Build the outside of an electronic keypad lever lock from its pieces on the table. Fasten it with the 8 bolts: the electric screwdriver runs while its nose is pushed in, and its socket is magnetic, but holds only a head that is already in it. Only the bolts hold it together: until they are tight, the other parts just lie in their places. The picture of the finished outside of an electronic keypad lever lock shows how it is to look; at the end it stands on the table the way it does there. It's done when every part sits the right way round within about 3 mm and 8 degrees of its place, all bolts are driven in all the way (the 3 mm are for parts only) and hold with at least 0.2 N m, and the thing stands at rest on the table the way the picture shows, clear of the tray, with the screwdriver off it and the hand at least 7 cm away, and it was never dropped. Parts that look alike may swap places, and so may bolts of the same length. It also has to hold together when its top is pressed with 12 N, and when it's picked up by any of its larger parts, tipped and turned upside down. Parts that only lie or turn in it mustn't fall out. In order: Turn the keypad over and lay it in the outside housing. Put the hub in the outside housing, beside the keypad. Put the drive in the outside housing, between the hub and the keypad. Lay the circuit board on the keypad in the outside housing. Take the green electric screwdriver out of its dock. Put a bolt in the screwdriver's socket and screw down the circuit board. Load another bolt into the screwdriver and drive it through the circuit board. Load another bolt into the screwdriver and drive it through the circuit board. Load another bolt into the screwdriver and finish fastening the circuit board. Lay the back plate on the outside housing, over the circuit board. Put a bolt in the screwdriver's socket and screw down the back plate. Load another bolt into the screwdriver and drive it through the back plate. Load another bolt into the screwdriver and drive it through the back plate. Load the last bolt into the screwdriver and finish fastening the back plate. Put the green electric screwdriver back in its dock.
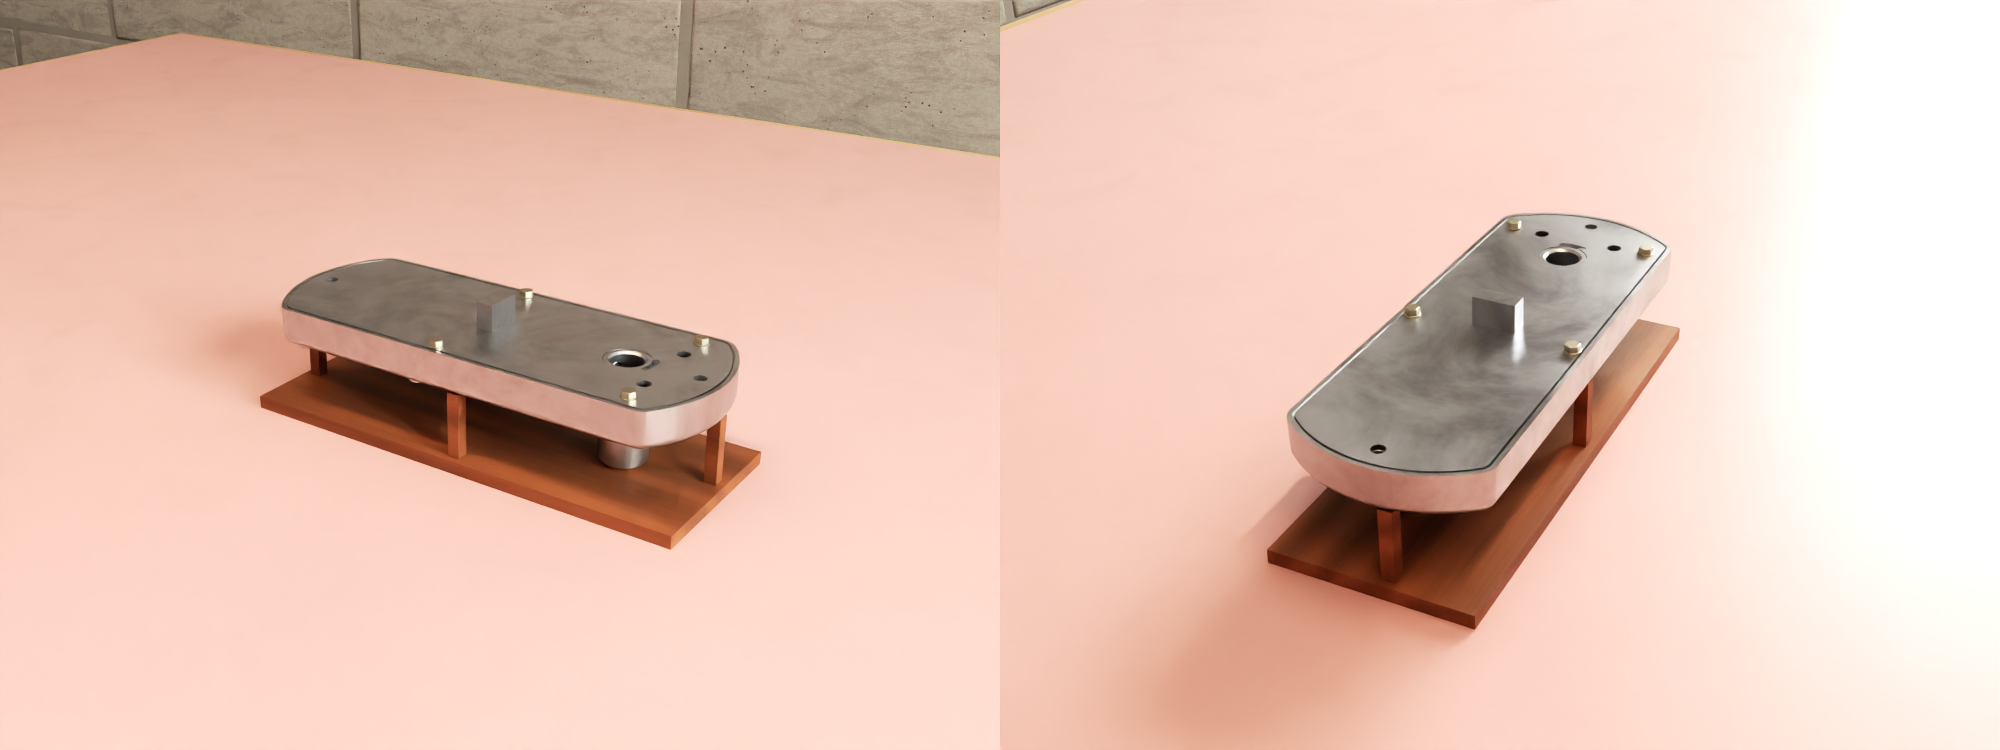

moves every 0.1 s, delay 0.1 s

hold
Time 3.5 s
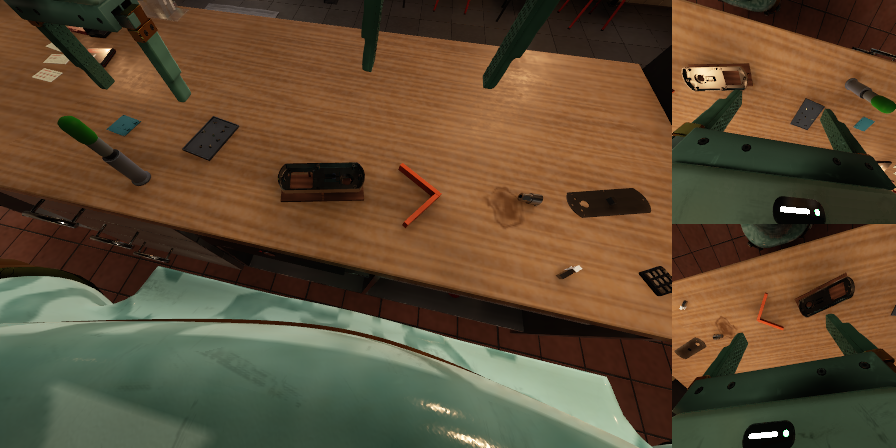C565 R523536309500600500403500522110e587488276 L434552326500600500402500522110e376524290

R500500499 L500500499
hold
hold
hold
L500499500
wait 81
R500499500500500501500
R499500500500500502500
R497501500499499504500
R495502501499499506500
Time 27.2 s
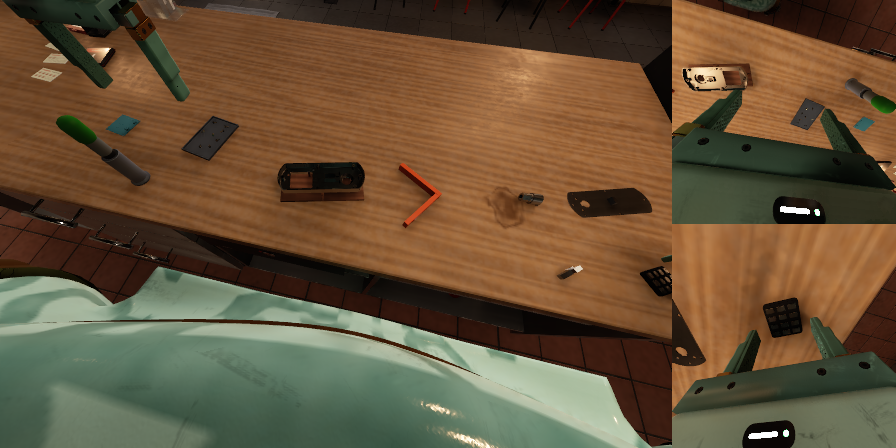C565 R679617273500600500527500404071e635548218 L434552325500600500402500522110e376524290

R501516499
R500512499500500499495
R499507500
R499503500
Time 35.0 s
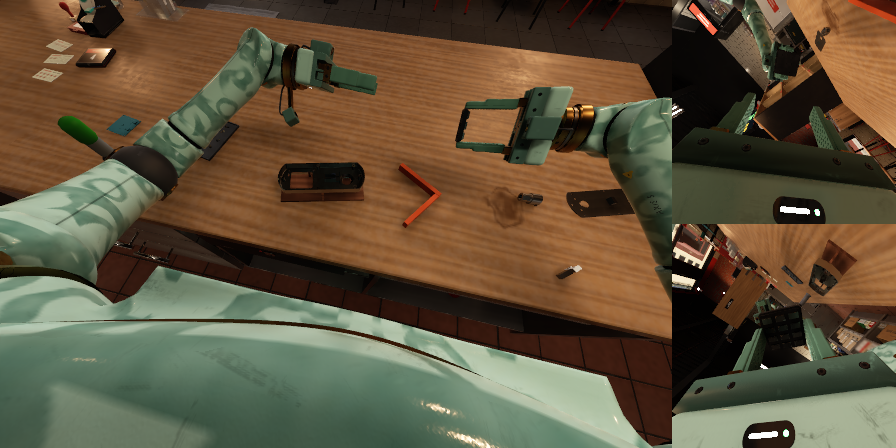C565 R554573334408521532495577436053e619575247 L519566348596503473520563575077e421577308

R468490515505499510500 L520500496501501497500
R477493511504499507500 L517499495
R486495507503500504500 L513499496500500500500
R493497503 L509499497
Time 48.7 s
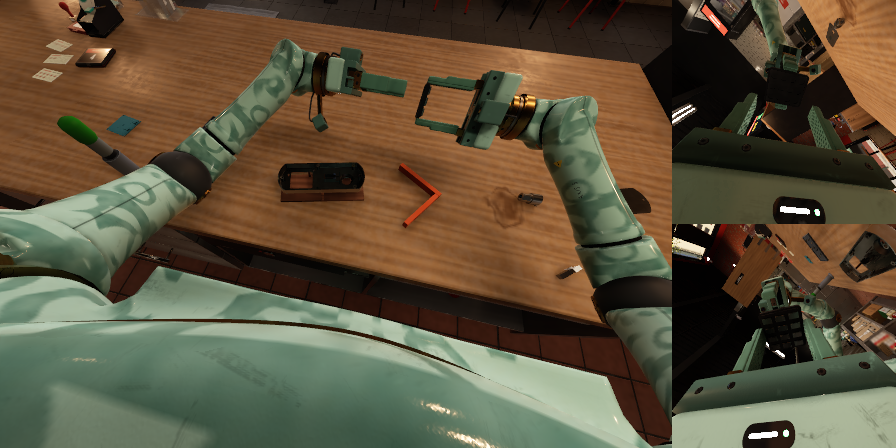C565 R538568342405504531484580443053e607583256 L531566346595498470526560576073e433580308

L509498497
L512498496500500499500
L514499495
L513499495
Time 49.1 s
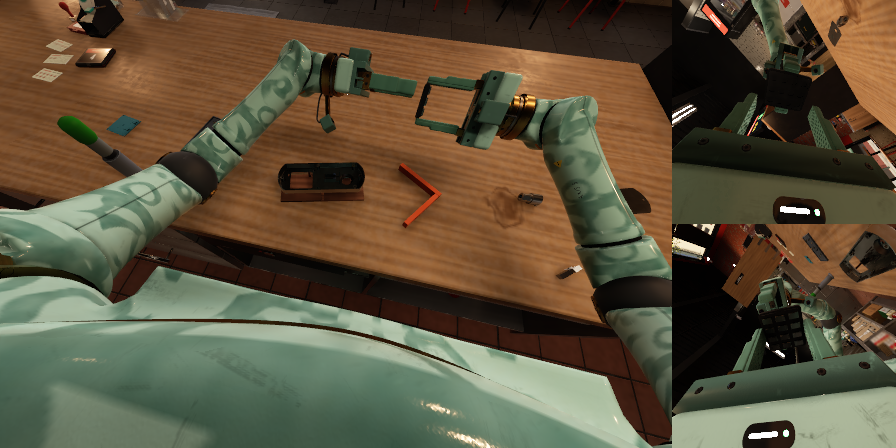C565 R538568342405504531484580443053e607582256 L536566345595497469526560576073e436581309

L509499496
L505499497
hold
hold
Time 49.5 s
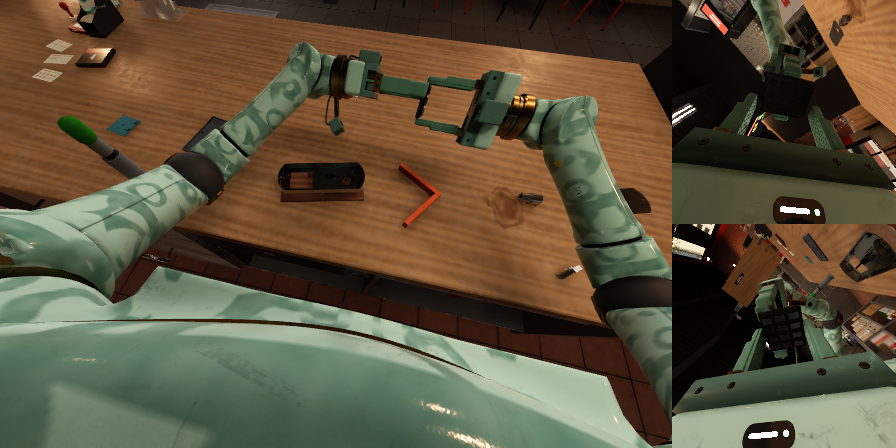C565 R538568342405504531484580443053e607583256 L539566344595497470526560576073e438581308

L500499500500499500460
L500499500499500500460
L500500499499500500460
R500499499501499500500 L500499499500500500490
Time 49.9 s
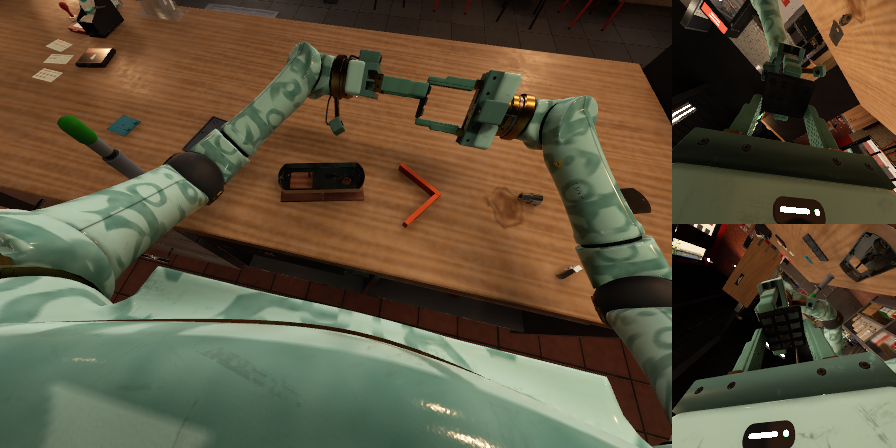C565 R538568342405504531484580442053e607582256 L539565344595497470526560575059e438581308

L500499499500500500490
L499499499500500500490
hold
hold
hold
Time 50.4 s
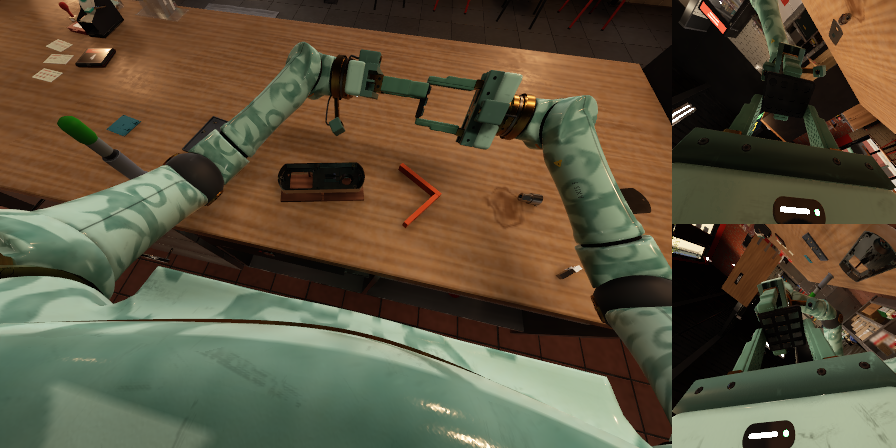C565 R538568342405504531484580442053e607582256 L539565344595497471525560576059e438581308

L500500499
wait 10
R499499500500500500516
hold
hold
R500500499
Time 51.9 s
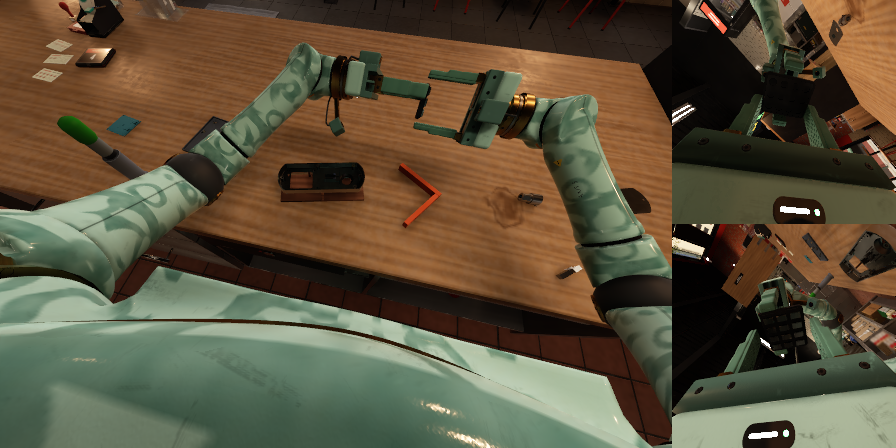C565 R538568342405504531484580442069e607582257 L539566344595497470526560576059e438581308

hold
R502499499
R505499498e505497498
R508499496
R511499495
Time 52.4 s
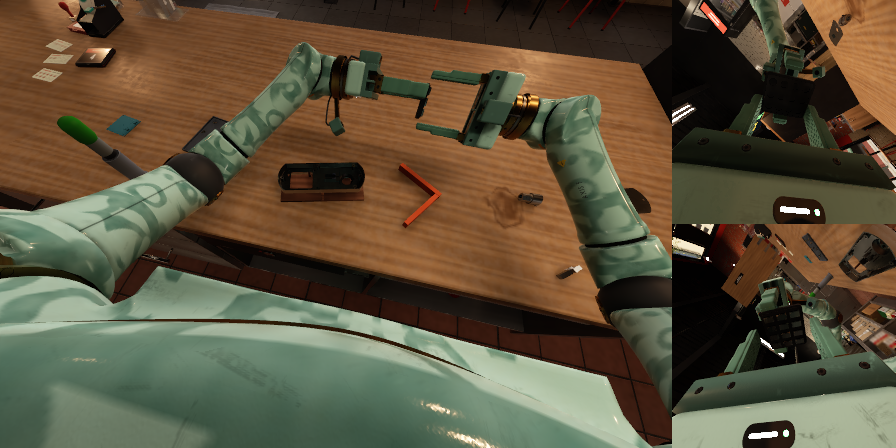C565 R540568342405504531484580442069e608582256 L539566344595497470526560576059e438581308

R517499494
R523499493500501500500
R528500492498503499500 L498501499502502500500
R530501491496506498500 L495503497504504501500
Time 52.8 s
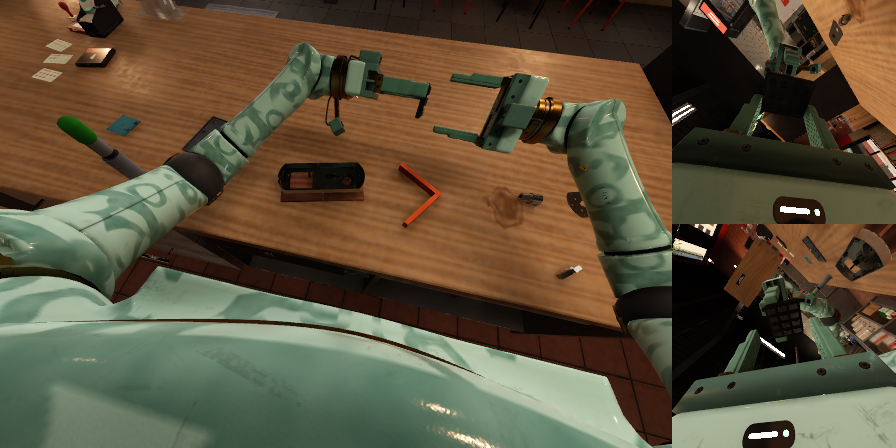C565 R547568340405504532484580442069e611581252 L539566344595497470526560576059e438581308

R531502492494510496500e522487475 L491505495508507503500
R532504493491513494500 L487508494512509504500
R531504494489517493500 L483511492515512505500
R530506495487519492500 L480513491517515506500
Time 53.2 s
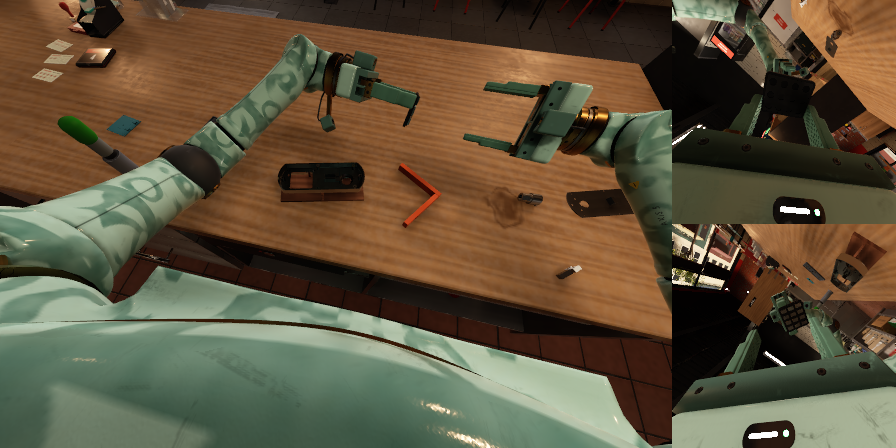C565 R563570336413515547479574436069e620575242 L534569342591506459532550580059e437578310

R531507494486520491500 L479514491519516506500
R531508494486520491500 L479515492520516506500
R531507494486521491500 L478515492520516507500
R531506493487521491500 L477515492520516507500
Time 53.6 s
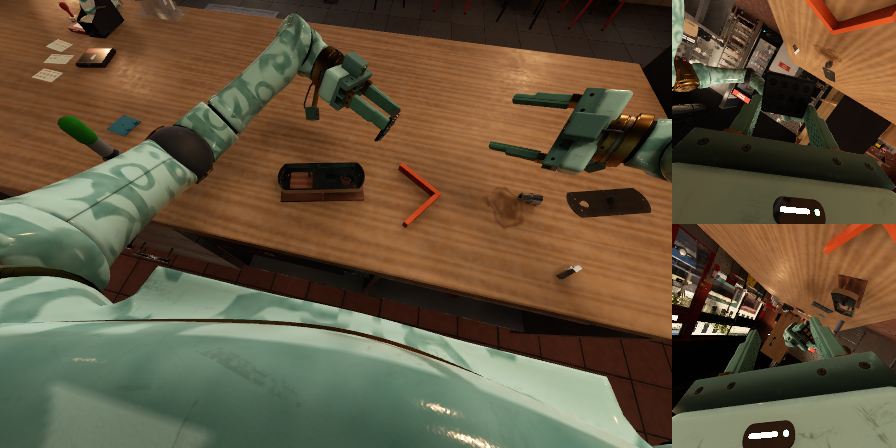C565 R577573334435538565467563430069e631562230 L525576338578529444548530582059e436572314

R531506492487520491500 L477515492520517507500
R531507492486520491500 L477515493519517507500
R532507492486521491500 L478516494519516507500
R533506492486521491500 L477516494520516507500
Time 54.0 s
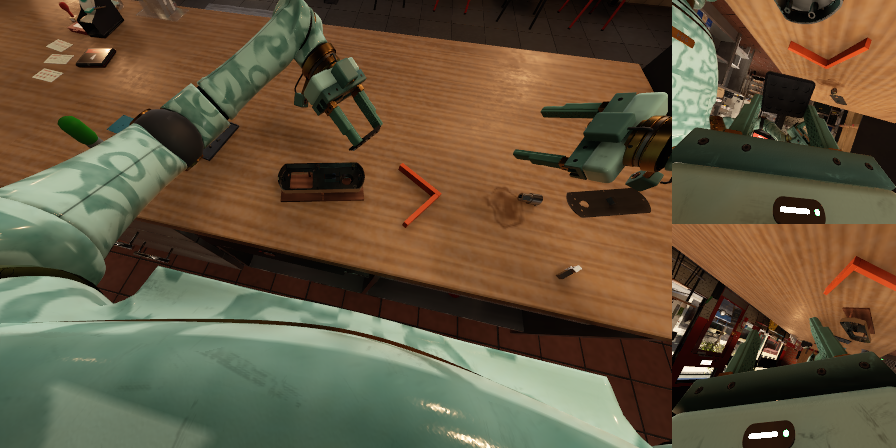C565 R590577331463559572453554431069e635549223 L515583335559554439566512574059e434567317

R533506491486521491500 L477515495520516506500
R532505490486522491500 L477514496519516506500
R532506489485522491500 L477515496519516507500
R532506489485521491500 L477514496519516507500
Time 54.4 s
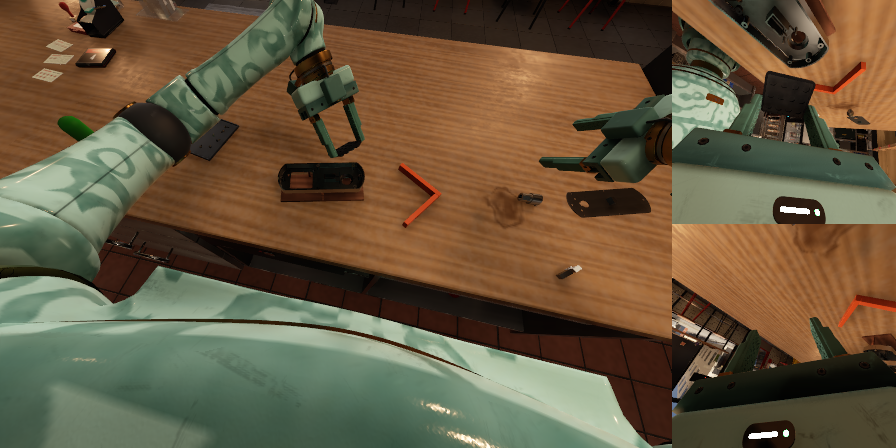C565 R603579327491575566440549437069e636546224 L506589334541573446580500560059e430565317

R532505488486520491500 L478514497519516507500
R531504488486521491500 L478514497519516507500
R530505487485521491500 L478513497519516506500
R527504488486519491500 L478512498519516506500
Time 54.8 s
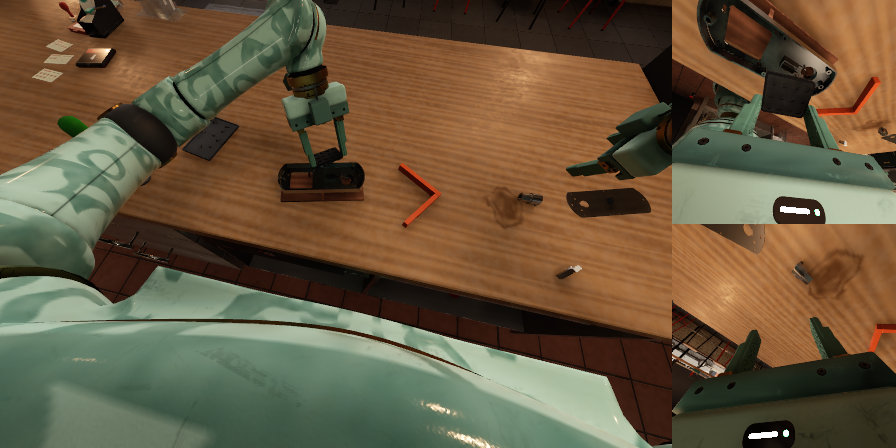C565 R620581321524587544426545450069e635546231 L495596332519592466594494534059e425565316

R522502490489516493500 L478512498519516506500
R517502492491512494500 L478512498517514506500
R511502494493508496500 L480513497514512505500
R506501496496505498500 L481515497511509504500
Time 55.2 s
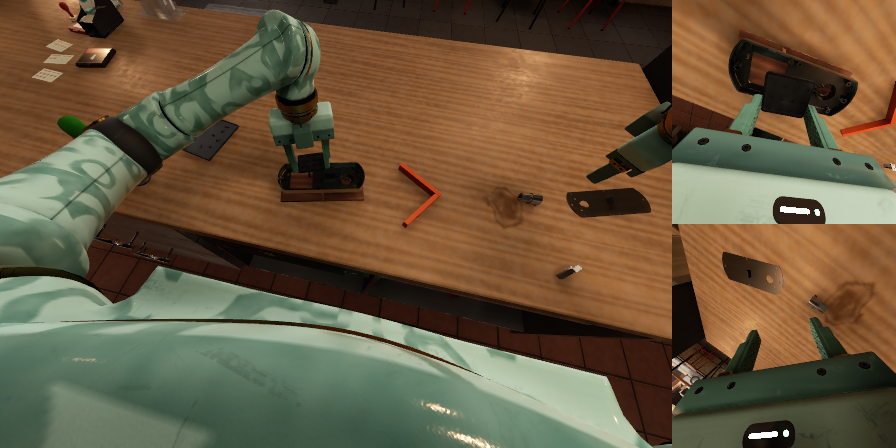C565 R629583317540589523421546461069e633546238 L485602332505599490599496511059e418567313

L484514497507506503500e489514487
L488512497504503502500
L491510497502501501500
L494507498
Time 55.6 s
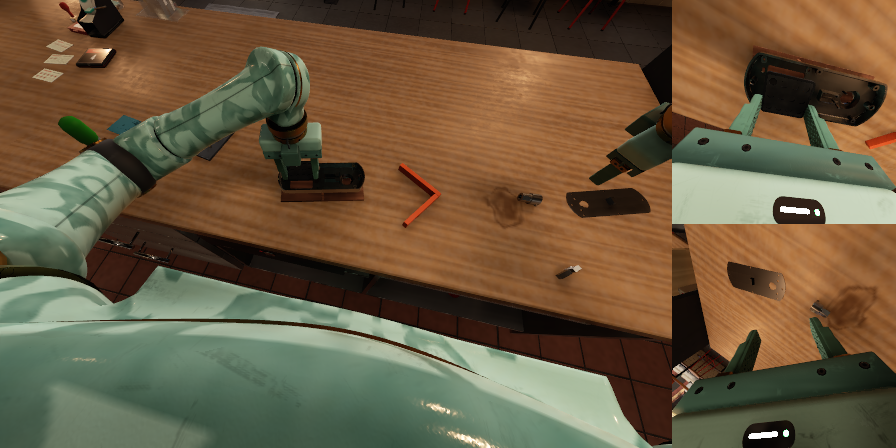C565 R630583317542589520420546462069e633546239 L479609330501600500600499502059e413573308

L498503499
L500501499
hold
hold
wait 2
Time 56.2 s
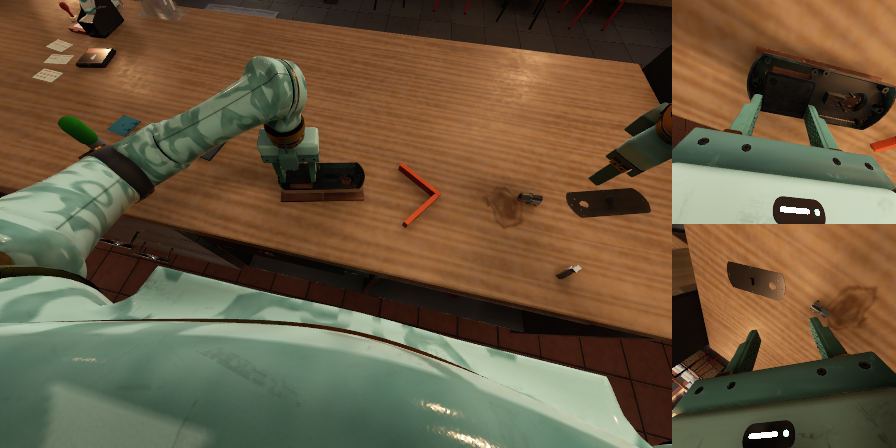C565 R630583317542589520420546462069e633546239 L478610330501600500600499502059e412575306

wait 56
L500501499499500501500
L500503500498500502500
L500505501497500502500
L500507501497500502500
L500507500498500502500
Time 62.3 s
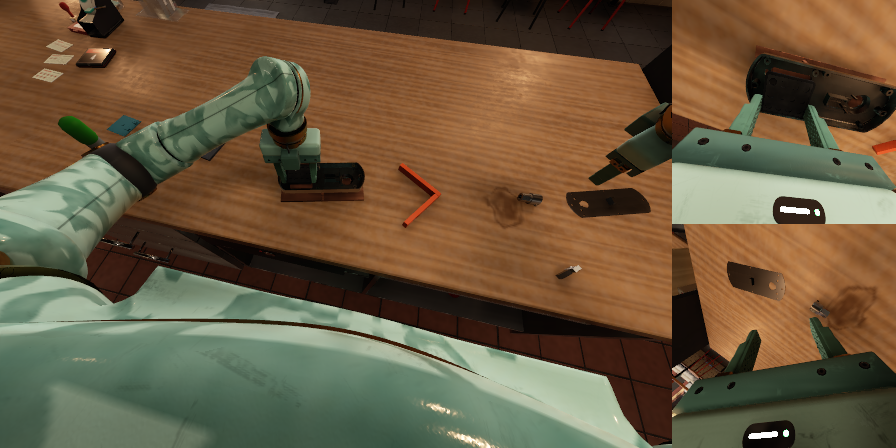C565 R630583317542589520420546462069e633546239 L478612330498600497600502502059e413574307

L500505499
L500504499
L499504500
L499504500
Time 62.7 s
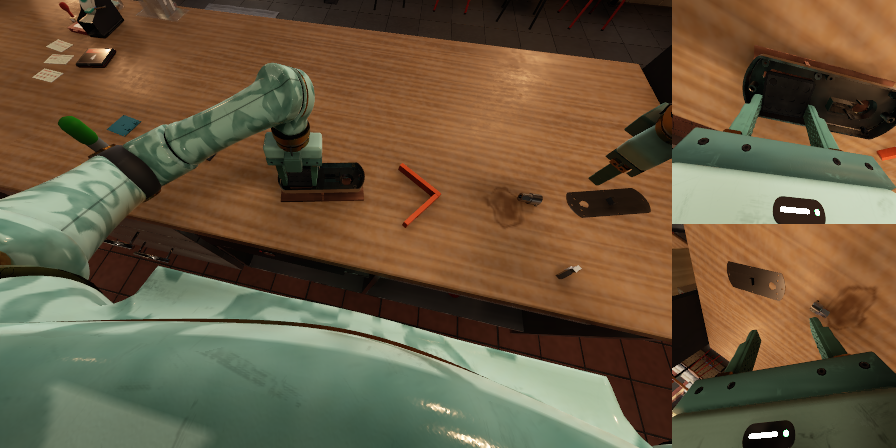C565 R630583317542589520420546462069e633546239 L478614330496600495600504502059e415576307

L500503499
L501502499
L501501500
L501501500
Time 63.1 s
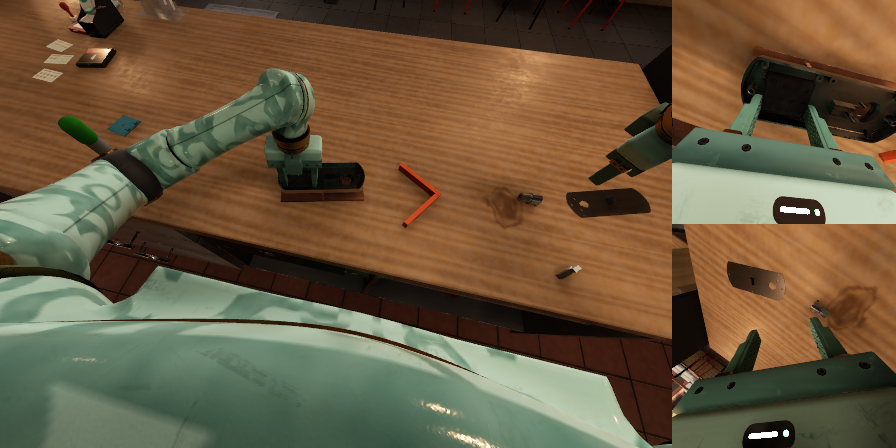C565 R630583317542589520420546462069e633546239 L478616330497600495600504502059e415577306

L501501501
L502501502
hold
L501501501500500499500
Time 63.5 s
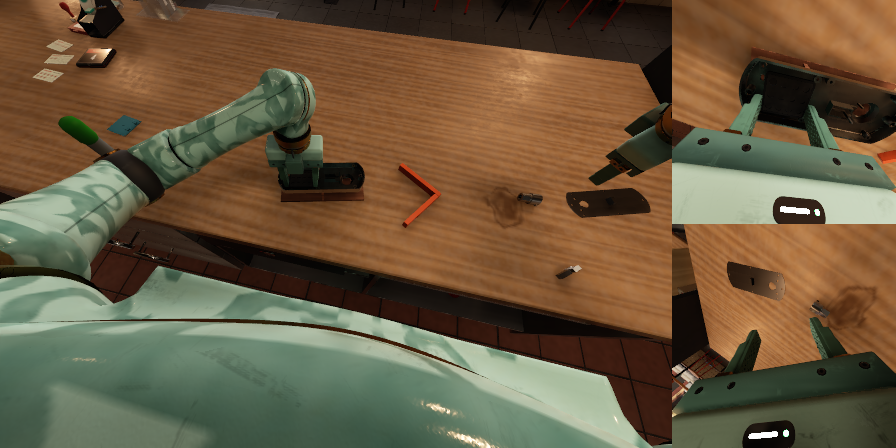C565 R630583317542589520420546462069e633546239 L479616331497600495600503502059e415577306

L501501501501500499500
L501502501502500499500
L501502501502500498500
hold
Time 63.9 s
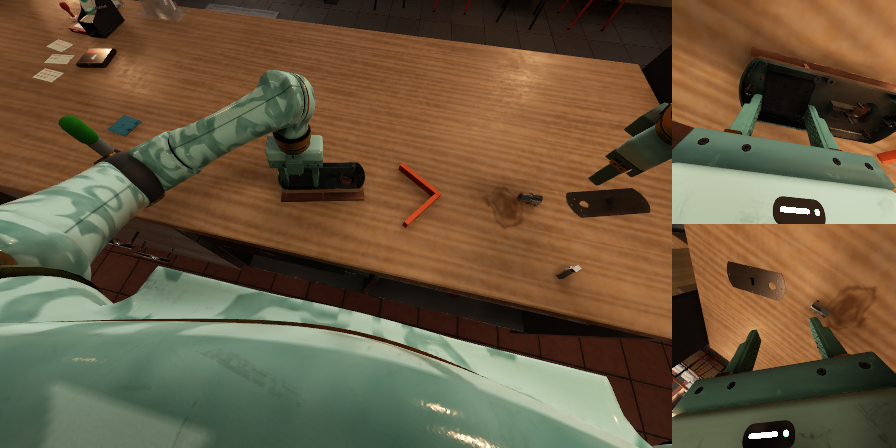C565 R630583317542589520420546462069e633546239 L479616331497600496600503502059e415578306

L500501500501500499500
L500501500502500499500
hold
L500501500501500499500
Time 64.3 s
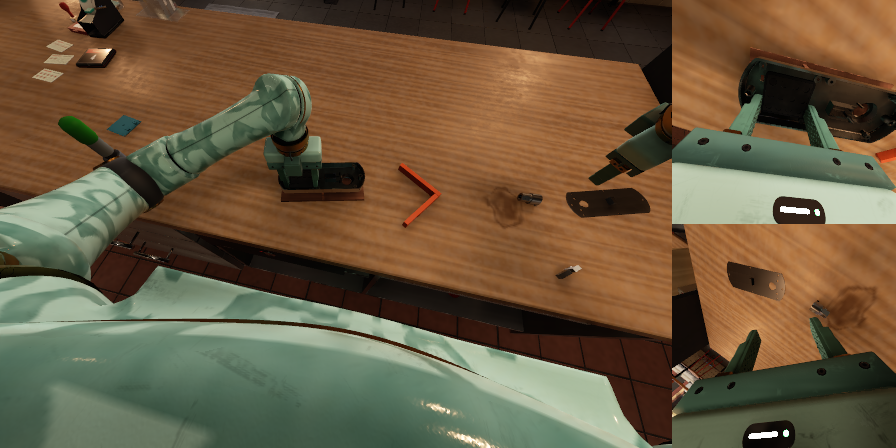C565 R630583317542589520420546462069e633546239 L479617331500600498600500503059e414579304

hold
hold
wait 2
L500501500500500500514
L501501500500500500504
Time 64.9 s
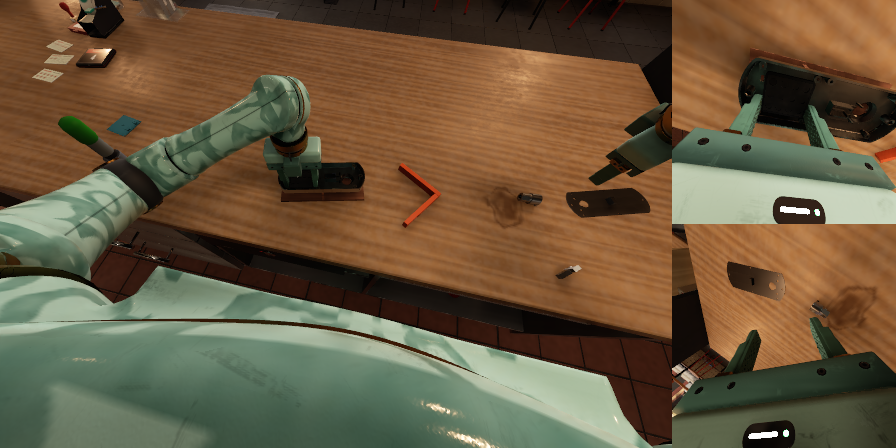C565 R630583317542589520420546462069e633546239 L479617331501600499600499503059e414579304

hold
hold
hold
L500499499
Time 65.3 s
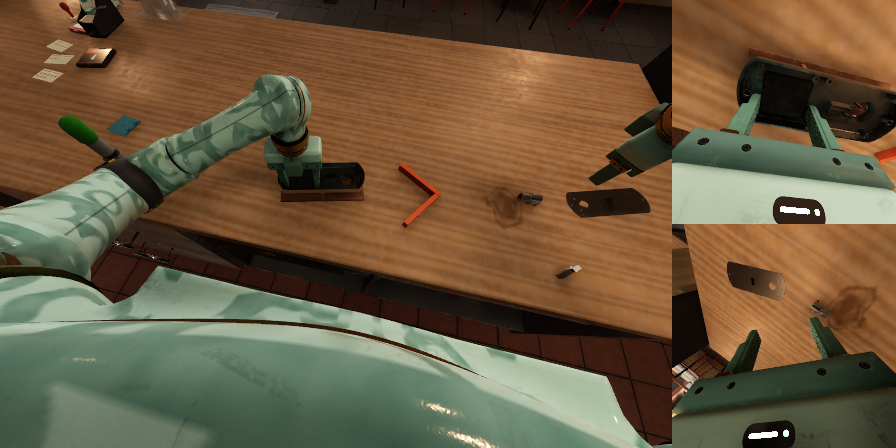C565 R630583317542589520420546462069e633546239 L479617331501600499600499503064e414579304

L500496499e501501500
L500488500
L500482500
L499482500
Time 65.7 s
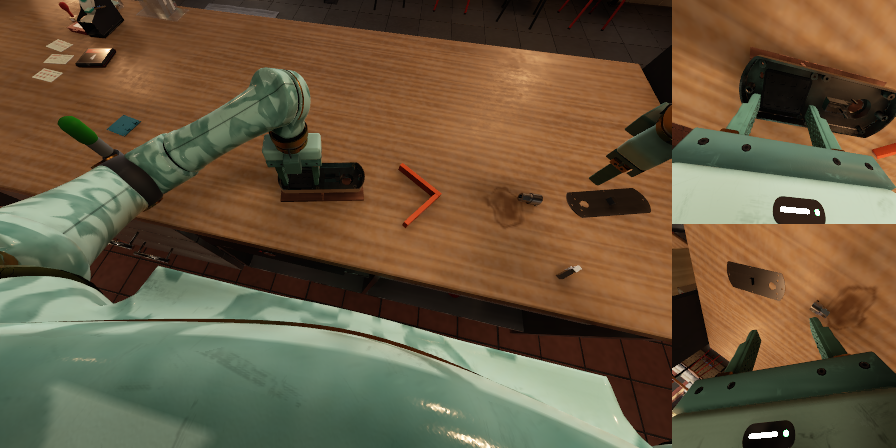C565 R630583317542589520420546462069e633546239 L479613331501600499600499503063e414578305

L499486499
L499493499
L500497500
L500499500
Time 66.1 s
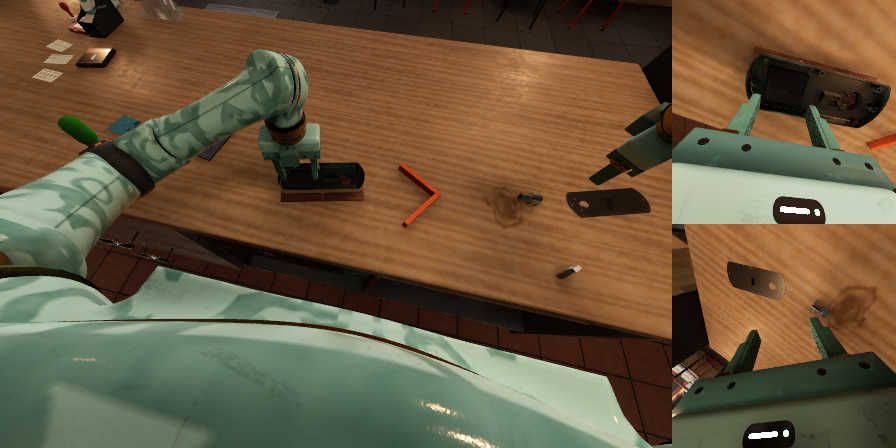C565 R630583317542589520420546462069e633546239 L479609331501600499600499503063e413574307

hold
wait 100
L500499500
R499501500499498500500 L500497500
R499504501498496501500 L500494500
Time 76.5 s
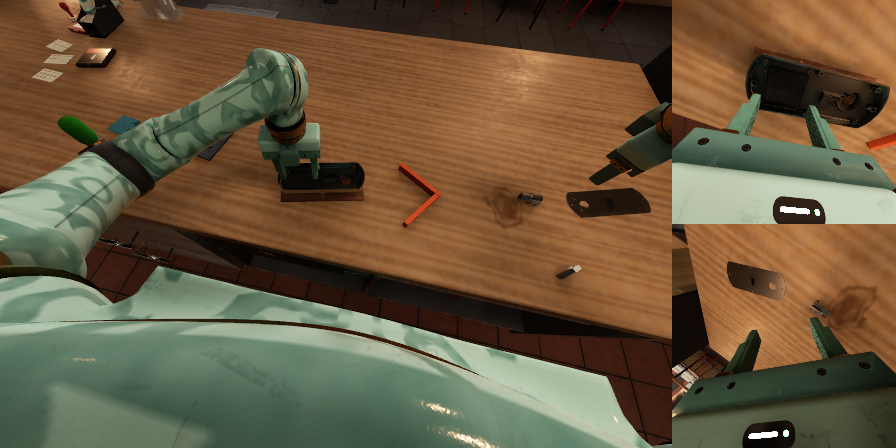C565 R630583317542589520420546462069e633546239 L479608331501600499600499503063e413573308

R497508502497492503500 L497490502
R496511503495488504500 L493487505
R494515504493485505500 L487484510
R493518506492482507496 L481484515
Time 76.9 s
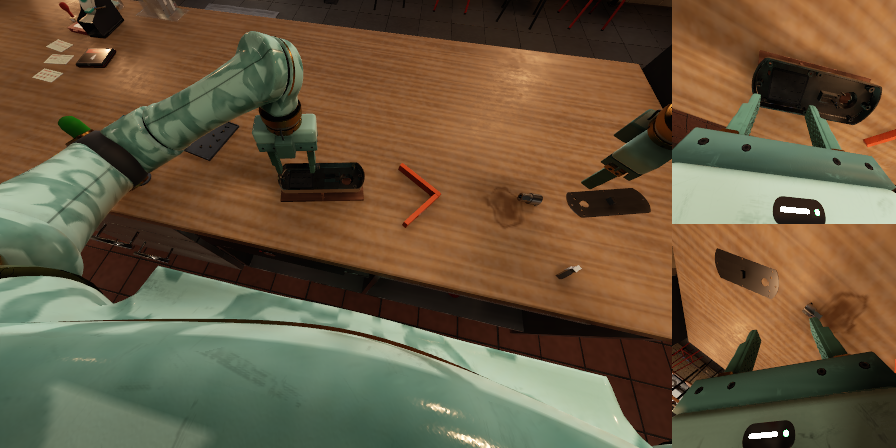C565 R629587318534592519425539447069e633548240 L477604333501600499600499503063e412570309

R493519506492480507500 L476485520
R492520505492479507494 L474487523e488493498
R492520505491479507500 L475489521
R492520504491479507495 L479492517
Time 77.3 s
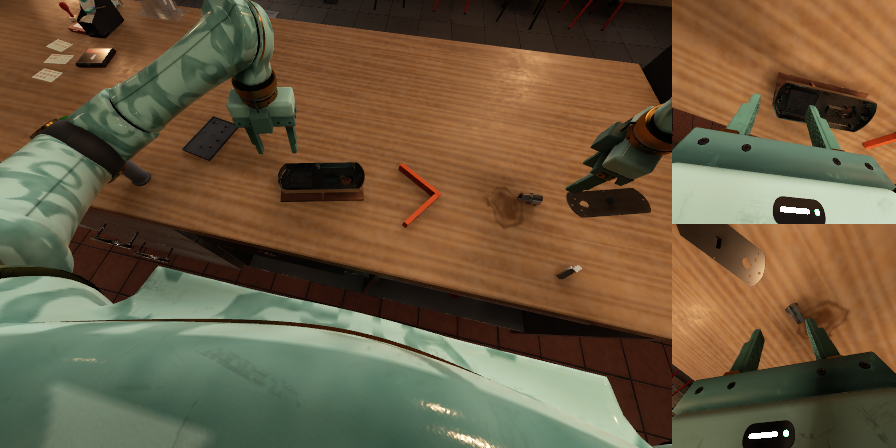C565 R626596321518597515442523422059e631551242 L466597342501600499600499503063e406565309

R492519504492480507500 L486494512
R493519504492481507494 L492496506
R494520504493484506500
R495521504495487504494 L499500501
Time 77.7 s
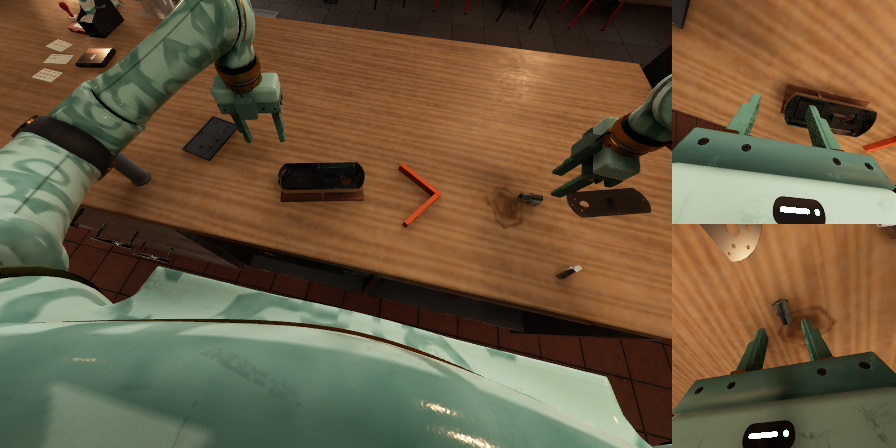C565 R623604323506600506464508407048e628556248 L461595346501600499600499503063e403563308

R496519503497491502500
R497516502498495502496
R499512501
R500508500
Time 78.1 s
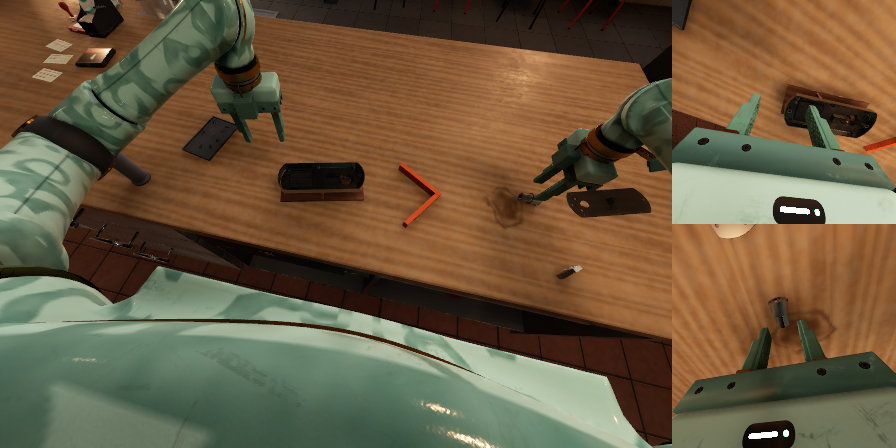C565 R621613324500600500478500403038e625560252 L460595347501600499600499503063e403563308

R499504500
R499501500
R500500500
hold
hold
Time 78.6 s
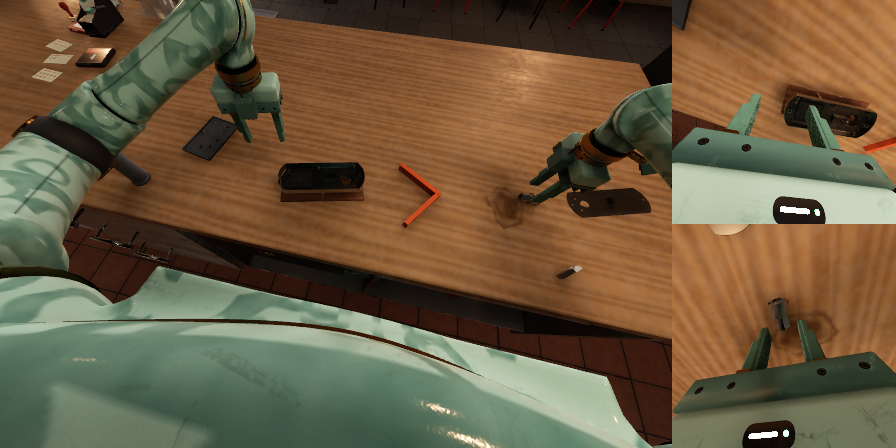C565 R621615324500600500478500403038e624561252 L461595347501600499600499503063e403563308

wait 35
R500502500
R500507500
R500513501
R500517501500499499503
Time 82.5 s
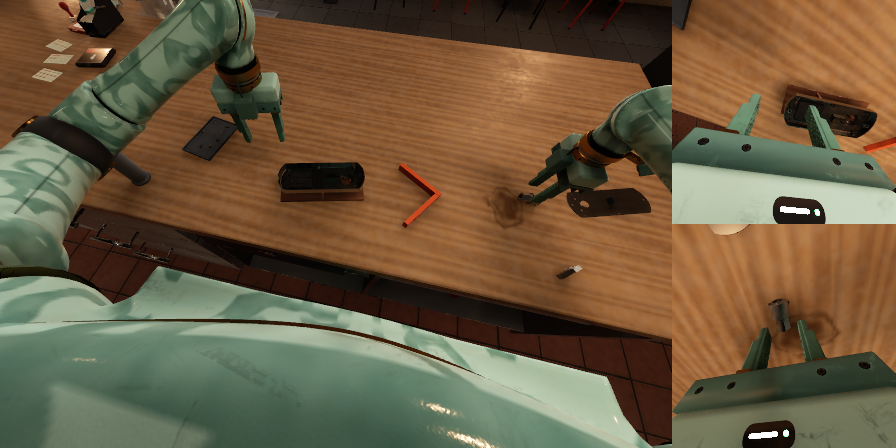C565 R621616325500600501478501403038e624562252 L461595347501600499600499503063e403563308

R500517501
R500513500500500500496
R500508499
R500505499
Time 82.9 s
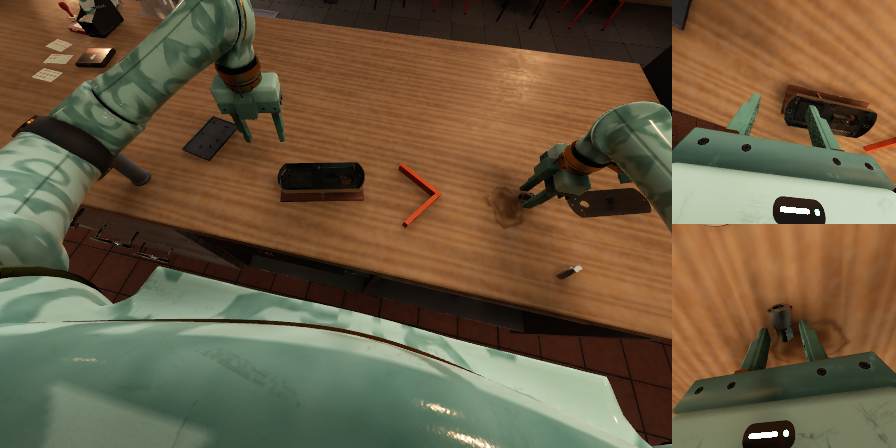C565 R621624325500600500479500402041e622565253 L461595347501600499600499503063e403563308

hold
hold
R500499500501500500463
hold
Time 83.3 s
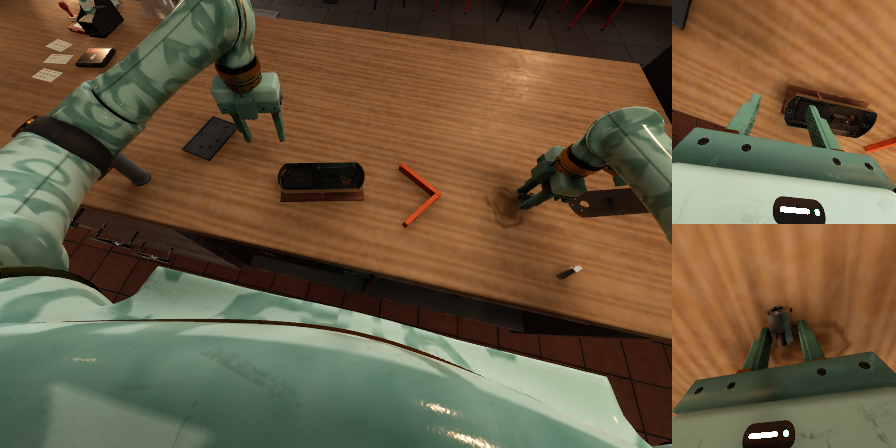C565 R621626325500600500479500402037e622565253 L461595347501600499600499503063e403563308

R500499499500500500500
hold
R500499500
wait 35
R500498499 L500499499
R499495499 L502498499500502499500
